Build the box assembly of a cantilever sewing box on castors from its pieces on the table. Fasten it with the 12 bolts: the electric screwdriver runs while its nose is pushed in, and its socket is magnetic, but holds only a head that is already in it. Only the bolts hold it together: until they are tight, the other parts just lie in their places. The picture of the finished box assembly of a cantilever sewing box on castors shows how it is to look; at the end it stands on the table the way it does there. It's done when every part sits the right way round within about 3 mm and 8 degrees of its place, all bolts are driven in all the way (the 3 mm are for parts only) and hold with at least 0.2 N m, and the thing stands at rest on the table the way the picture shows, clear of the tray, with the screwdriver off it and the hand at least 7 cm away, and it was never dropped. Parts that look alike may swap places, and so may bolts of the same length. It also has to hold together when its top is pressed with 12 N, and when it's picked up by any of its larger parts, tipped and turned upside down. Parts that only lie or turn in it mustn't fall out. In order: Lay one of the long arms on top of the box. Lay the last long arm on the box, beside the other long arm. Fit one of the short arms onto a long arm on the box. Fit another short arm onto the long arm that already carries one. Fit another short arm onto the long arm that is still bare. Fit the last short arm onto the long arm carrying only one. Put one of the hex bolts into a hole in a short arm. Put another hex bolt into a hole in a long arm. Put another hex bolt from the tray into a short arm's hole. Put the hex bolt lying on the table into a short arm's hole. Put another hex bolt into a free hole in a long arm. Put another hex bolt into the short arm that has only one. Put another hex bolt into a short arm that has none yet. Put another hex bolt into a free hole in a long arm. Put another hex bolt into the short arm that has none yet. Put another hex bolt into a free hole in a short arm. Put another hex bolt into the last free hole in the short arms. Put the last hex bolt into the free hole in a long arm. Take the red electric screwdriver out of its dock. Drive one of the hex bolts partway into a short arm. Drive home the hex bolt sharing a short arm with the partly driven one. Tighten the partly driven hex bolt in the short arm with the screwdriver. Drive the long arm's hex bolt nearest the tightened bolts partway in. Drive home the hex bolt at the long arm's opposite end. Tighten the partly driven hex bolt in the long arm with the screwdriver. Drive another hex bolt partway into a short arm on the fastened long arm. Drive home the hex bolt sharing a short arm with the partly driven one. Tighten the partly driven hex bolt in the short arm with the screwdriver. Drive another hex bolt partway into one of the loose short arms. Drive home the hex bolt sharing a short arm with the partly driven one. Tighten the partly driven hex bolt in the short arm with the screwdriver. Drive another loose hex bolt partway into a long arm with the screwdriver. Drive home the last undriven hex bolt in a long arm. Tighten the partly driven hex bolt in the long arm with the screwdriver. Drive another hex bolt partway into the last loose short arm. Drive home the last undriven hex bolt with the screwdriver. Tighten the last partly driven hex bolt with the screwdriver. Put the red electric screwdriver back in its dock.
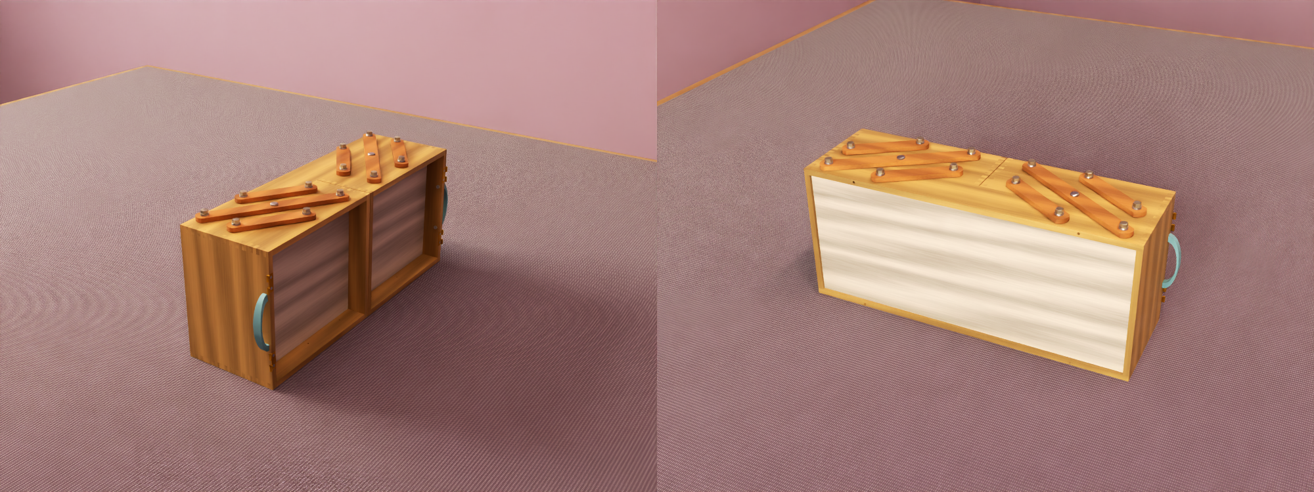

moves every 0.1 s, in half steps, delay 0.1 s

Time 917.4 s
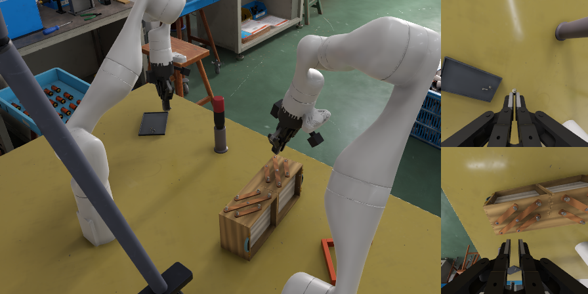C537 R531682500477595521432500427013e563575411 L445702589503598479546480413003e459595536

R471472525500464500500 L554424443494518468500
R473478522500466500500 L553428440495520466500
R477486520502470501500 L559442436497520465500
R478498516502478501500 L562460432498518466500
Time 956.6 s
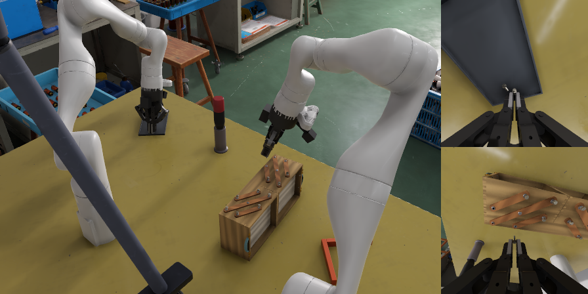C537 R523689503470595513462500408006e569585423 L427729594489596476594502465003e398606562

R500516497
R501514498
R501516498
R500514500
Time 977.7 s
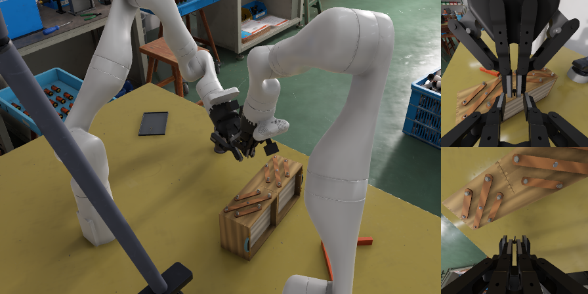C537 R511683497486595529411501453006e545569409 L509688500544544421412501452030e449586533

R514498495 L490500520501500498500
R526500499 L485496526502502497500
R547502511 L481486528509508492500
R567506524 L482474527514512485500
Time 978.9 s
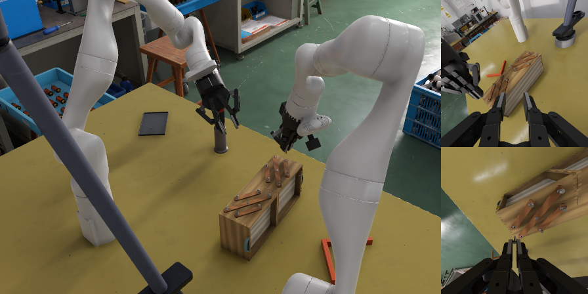C537 R538688507486595529412502453006e559576415 L498675515539554425411542484030e436577528

L466502542521522479500
L464502540521524479500
R498500499 L464500540520524477500
L462500544519524479500
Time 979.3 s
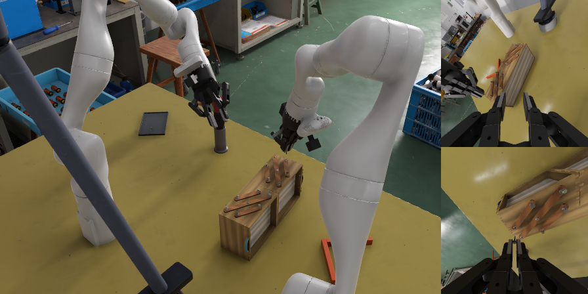C537 R538689507486595530412502453006e559576415 L490675523536559428418557506030e432576529

L464500540519524479500
L464500538520526480500
L464502540520526480500
L466500542519526479500
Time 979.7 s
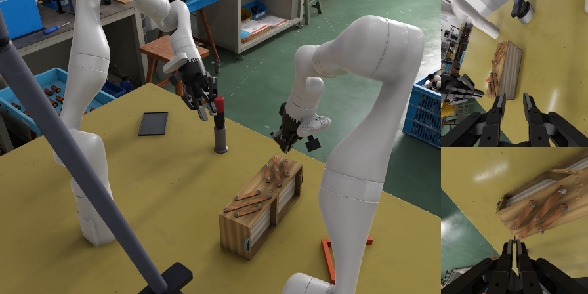C537 R538689507486595530412502453006e558576415 L482674532532564430431566529030e427577531

L464502543517526481500
L464502540517528481500
L464502540519528482500
L464502540519526482500
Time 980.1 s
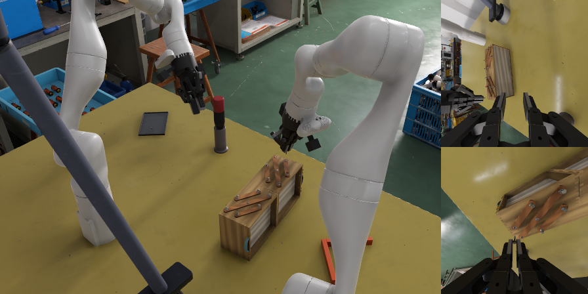C537 R538689507486595530412502453006e558576415 L474675540529569433449570550030e423577533

L467500540516528482500
L466500542516528482500
L466502542516528482500
L464502543518528483500
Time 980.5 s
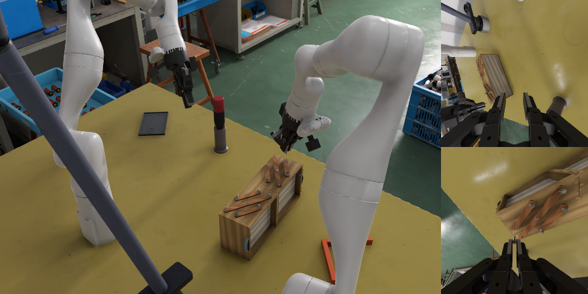C537 R538689507486595530412502453006e558576415 L467675549526573437470568567030e419578536

L465502539515530484500
L466498537515528484500
L466498537514528485500
L466498537517530485500
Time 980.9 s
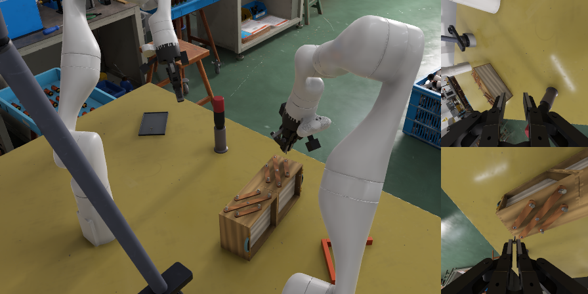C537 R538689507486595530412502453006e558576415 L459675557522578441493562578030e415579538

L465502539515530484500
L465502539514532485500
L466508537514532485500
L470514535515532487500
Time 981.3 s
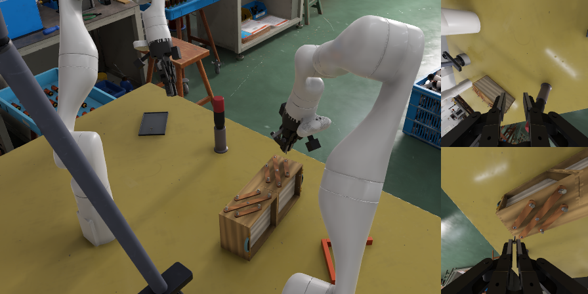C537 R538689507486595530412502453006e558576415 L452675565518581445519552583030e411581540

L472524534515532487500
L475532529513532487500
L475538529513532487500
L474542528514534488500
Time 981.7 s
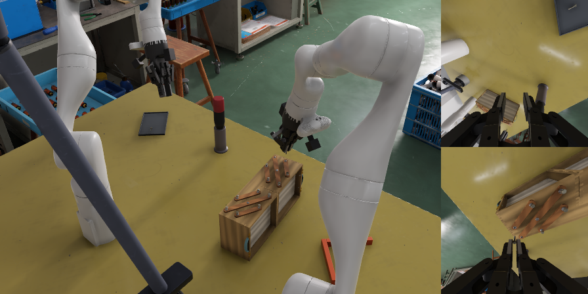C537 R538689507486595530412502453006e558576415 L446681572514585449543541581030e408583543

L477540527514534488500
L477544527511534488500
L475542529511534488500
L477540527513534490500
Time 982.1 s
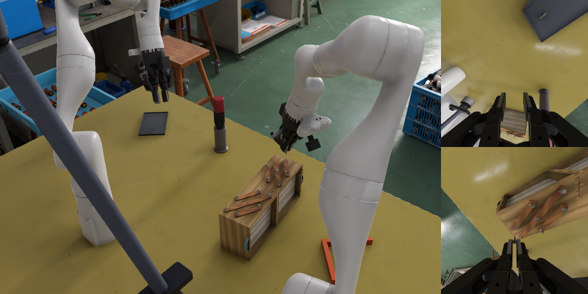C537 R538689507486595530412502453006e558576415 L441690578510588454565529570030e405587547

L478540526513534490500e494510511
L477540527513534490500
L475542526512534491500
L475540526512534491500
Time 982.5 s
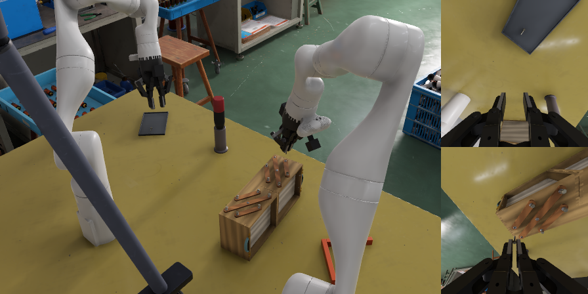C537 R538689507486595530412502453006e558576415 L436699584506591460583518554030e403590550

L478542529510536490500
L478542529509536492500
L479542527510536493500
L480540530510536493500
